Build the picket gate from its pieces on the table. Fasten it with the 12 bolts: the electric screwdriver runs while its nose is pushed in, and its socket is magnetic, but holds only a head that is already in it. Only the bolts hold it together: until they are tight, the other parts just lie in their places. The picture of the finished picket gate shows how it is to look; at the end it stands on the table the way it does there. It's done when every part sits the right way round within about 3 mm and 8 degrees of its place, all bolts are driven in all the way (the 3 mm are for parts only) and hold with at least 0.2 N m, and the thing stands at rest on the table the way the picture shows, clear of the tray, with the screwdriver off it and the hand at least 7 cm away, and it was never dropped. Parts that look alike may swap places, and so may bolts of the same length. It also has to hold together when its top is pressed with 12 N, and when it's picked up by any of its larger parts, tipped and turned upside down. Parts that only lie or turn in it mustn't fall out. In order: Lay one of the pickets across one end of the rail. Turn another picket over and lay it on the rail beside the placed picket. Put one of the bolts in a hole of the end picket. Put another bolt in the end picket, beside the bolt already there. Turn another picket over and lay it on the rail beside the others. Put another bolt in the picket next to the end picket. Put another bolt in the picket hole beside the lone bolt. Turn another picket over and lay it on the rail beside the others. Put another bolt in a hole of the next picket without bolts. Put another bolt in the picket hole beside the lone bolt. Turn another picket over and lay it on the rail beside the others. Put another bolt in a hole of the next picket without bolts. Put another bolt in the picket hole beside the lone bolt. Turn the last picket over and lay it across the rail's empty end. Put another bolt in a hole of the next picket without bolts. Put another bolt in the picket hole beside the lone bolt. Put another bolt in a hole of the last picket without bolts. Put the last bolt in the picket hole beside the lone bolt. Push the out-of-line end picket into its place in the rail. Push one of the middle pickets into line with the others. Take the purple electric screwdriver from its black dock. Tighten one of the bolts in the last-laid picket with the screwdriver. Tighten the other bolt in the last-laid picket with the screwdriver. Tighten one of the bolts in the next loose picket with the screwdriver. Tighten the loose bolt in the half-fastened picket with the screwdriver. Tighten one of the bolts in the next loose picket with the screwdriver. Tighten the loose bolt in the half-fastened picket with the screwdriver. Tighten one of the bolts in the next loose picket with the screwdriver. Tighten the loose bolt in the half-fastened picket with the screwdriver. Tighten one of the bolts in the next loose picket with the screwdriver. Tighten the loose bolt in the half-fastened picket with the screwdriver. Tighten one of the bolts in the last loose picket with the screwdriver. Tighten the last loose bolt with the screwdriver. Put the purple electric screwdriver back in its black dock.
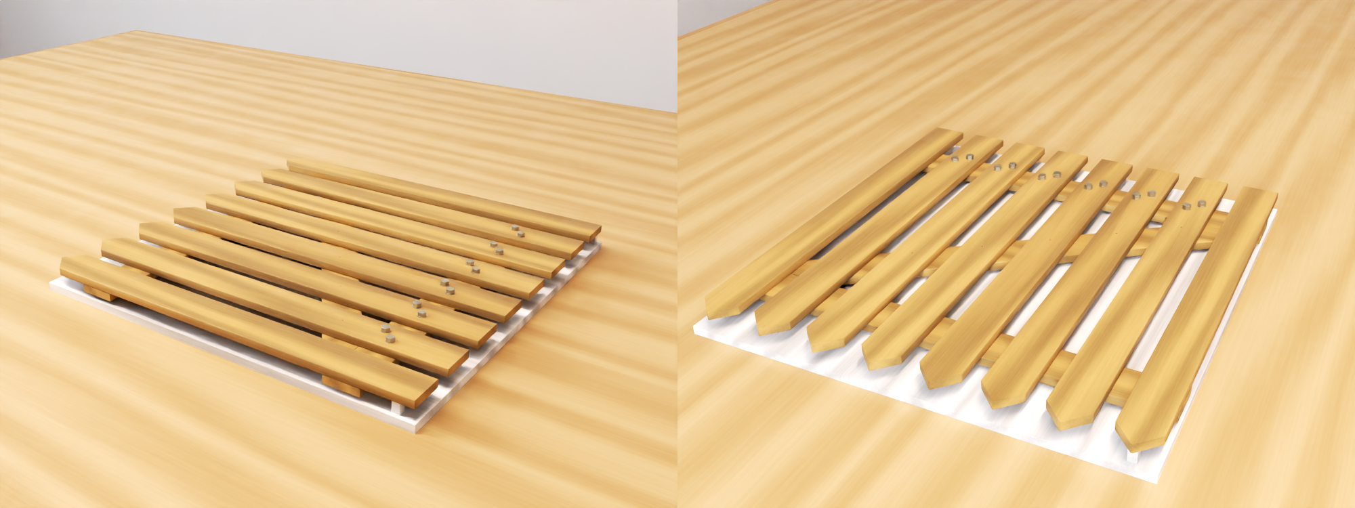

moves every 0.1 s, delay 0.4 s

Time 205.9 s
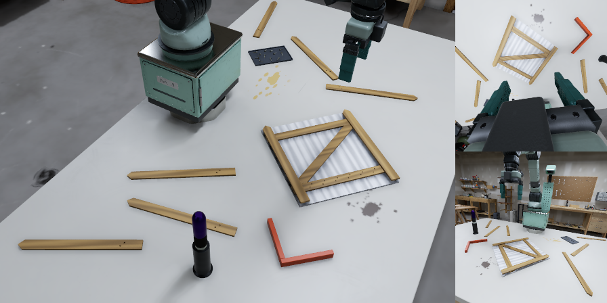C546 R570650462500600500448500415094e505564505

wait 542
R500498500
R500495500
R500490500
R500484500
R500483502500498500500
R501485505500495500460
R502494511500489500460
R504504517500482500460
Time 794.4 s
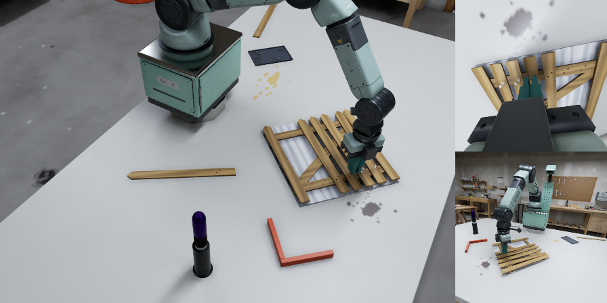C546 R585728452499600501404500472005e542610488

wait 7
R499500499
hold
R499500499
hold
hold
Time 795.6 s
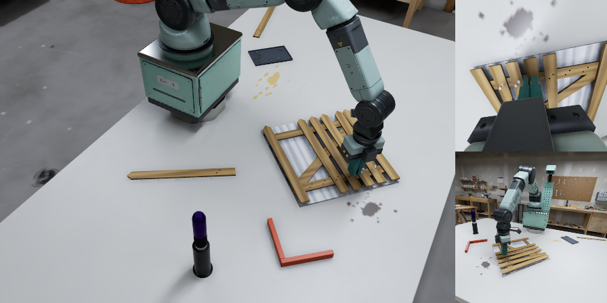C546 R585730452499600501404500472005e543612488

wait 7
R501500501
hold
hold
hold
hold
hold
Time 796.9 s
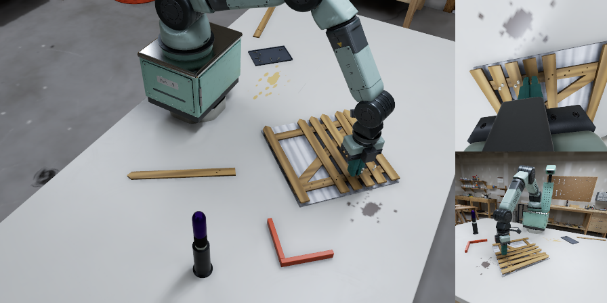C546 R585730452499600501404500472005e543612488

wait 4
R500501500
R500502500
R500503500
R500503500
R500503500
R500503500
R500504500
R500504500
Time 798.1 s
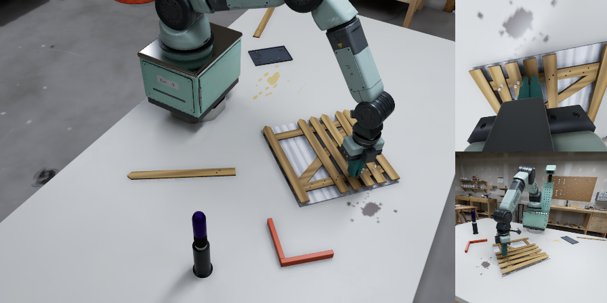C546 R585731452499600501404500472005e543612488

R500503500
R500503500
hold
hold
hold
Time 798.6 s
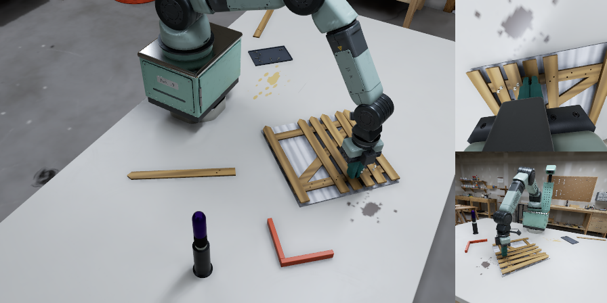C546 R585732452499600501404500472005e543614487

R500503500
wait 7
R500502500
R500500500
R500499500
hold
R500499500500499500515
R500499500500499500506
R500499500500500500500
R500500500500500500496
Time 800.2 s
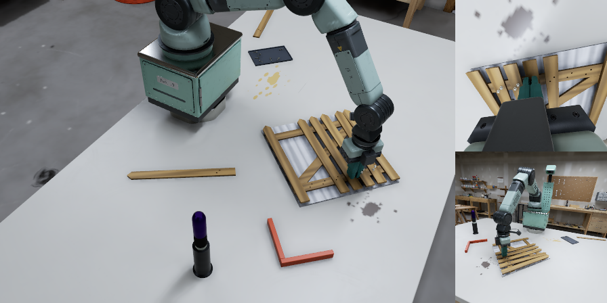C546 R585733452499600501404500472005e543614487

hold
hold
R500500500500500500496
hold
hold
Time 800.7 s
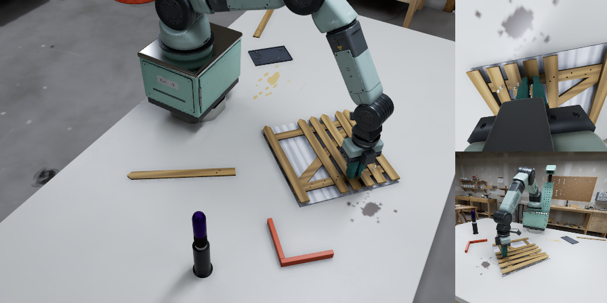C546 R585732452499600501404500472011e543613487

hold
hold
hold
hold
hold
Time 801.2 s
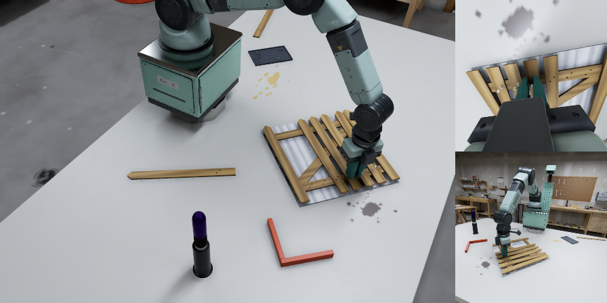C546 R585732452499600501404500471012e543613487

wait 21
R500499500
R500498500
R499495500
R500492501
R500489502
R499487506500498500500
R497488511500495500503
R496491522500490500500
R493495532500486500500
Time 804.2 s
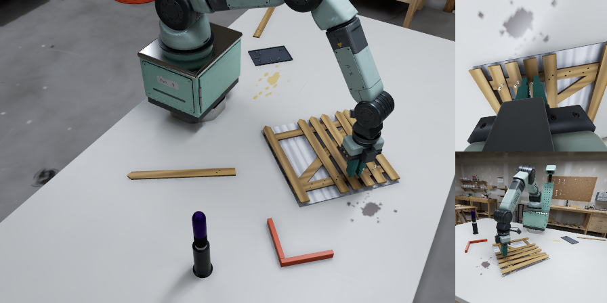C546 R585729452500600501404500471012e542611488

R491498540501482500496
R489498545501480500500
R488498547500479500500
R488498550500478500500
R488499548500479500500
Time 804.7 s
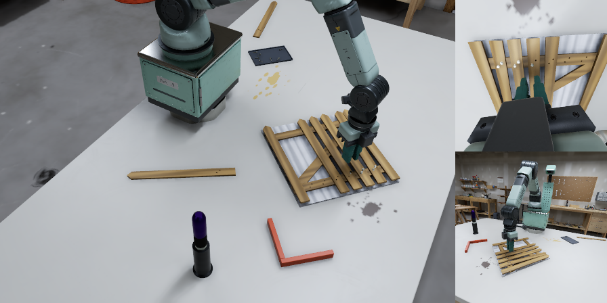C546 R582725463500600501410500456015e541604492

R487500549500479500500
R487500546500479500500
R487499548501478500500
R489499547501478500500
R490500547500479500500
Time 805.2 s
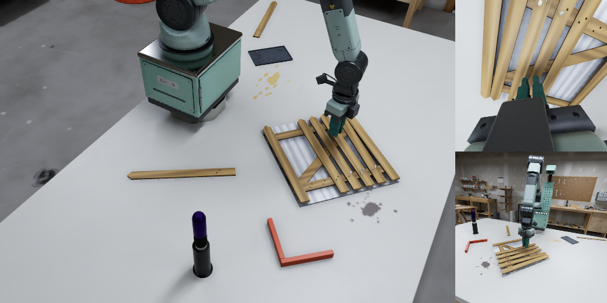C546 R575724491500600500436500423011e540594505

R490499548500479500500
R489499548500479500500
R488500547500478500500
R488500548501478500500
R489500548501479500500
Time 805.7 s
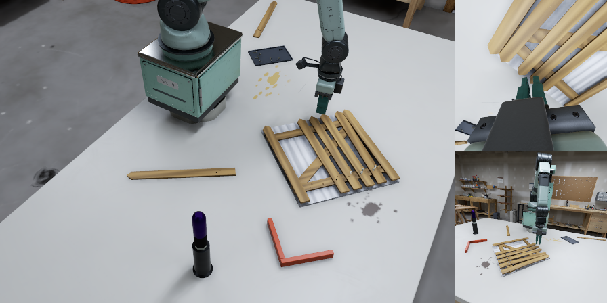C546 R569724516500600501472501404011e541589518

R489500549500478500500
R488500548500478500500
R488500548500479500500
R488500547500479500500
R488501547500479500500
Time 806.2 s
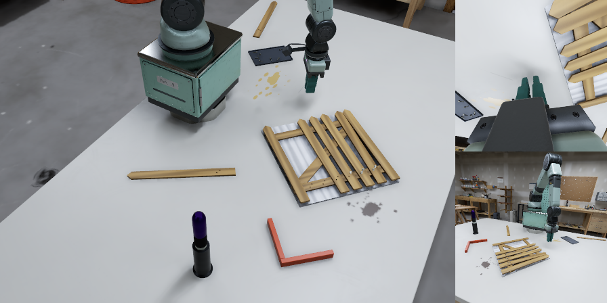C546 R563724541500600501511501401011e540587535

R488501549500478500500
R488502548500479500500
R488502550501478500500
R489503550501479500500
R489504549500479499500
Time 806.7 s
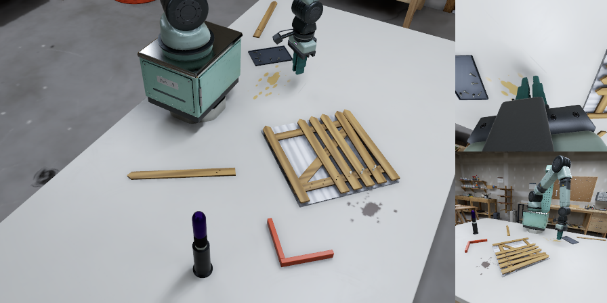C546 R558724564500600501545501411011e537587550

R488505547500479499500
R489507542500481500500
R491509535500484500500
R493511525500489500500
R496511515500493500500
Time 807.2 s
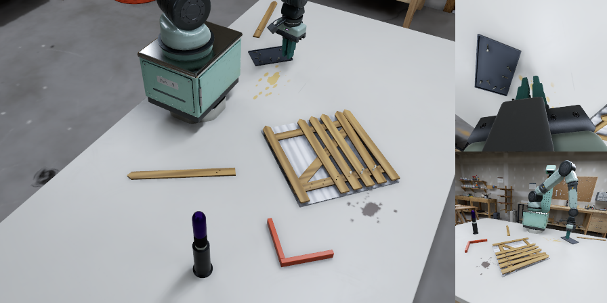C546 R551726593500600501578500438011e531591570

R499509506
R500506501
R500503500
R500501500
hold
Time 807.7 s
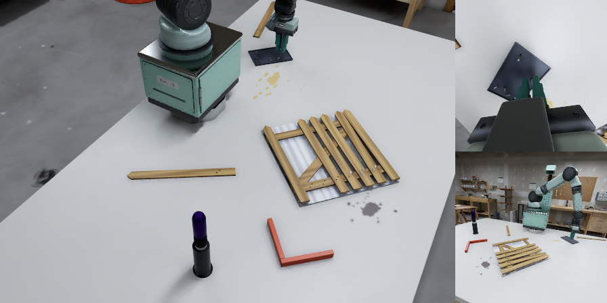C546 R548731604500600500588500453011e530596578

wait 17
R500501500
R499504499500498500500
R498507498500497500500
R497510498500496500500
R498511499500497500500
R500510499500498500500
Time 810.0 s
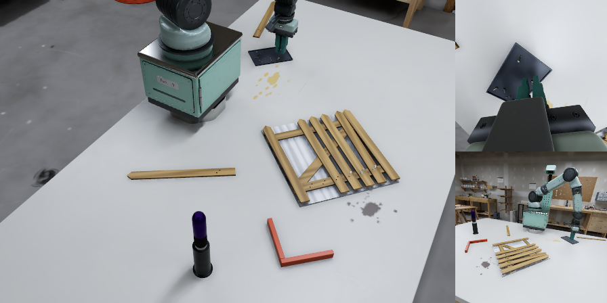C546 R548732604500600501588500453011e531598579

R501507500
hold
R500501500
hold
hold
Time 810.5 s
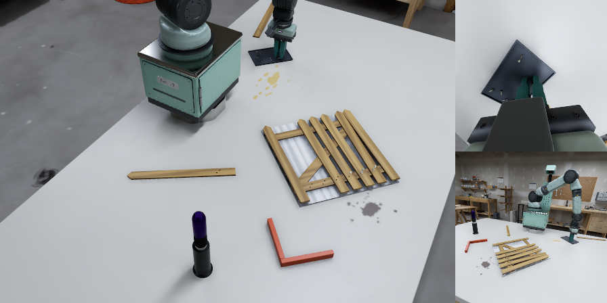C546 R547737604500600501591500458011e532602580

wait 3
R500501500
hold
R500502500
R500501500500500500497
R500501500
R500501500500500500504
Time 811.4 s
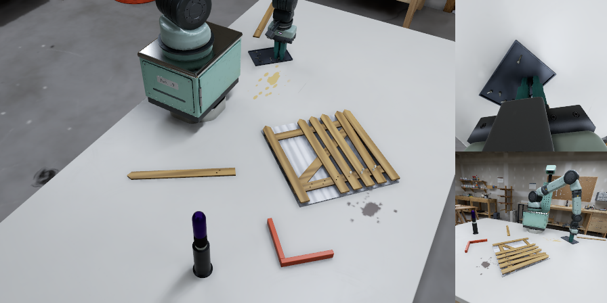C546 R547738603500600501591500458011e532602581

hold
R499501500500500500507
hold
hold
R500501500
hold
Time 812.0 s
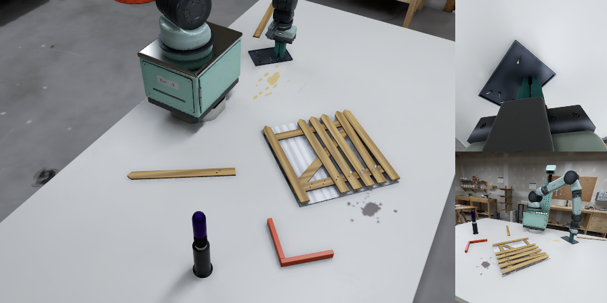C546 R547738603500600500591500458006e532603581

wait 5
R500499500
R500497500
R500492500
R500489499
R502486496500503500500
R505484491500507500500
R509485481500512500500
R513487472500518500500
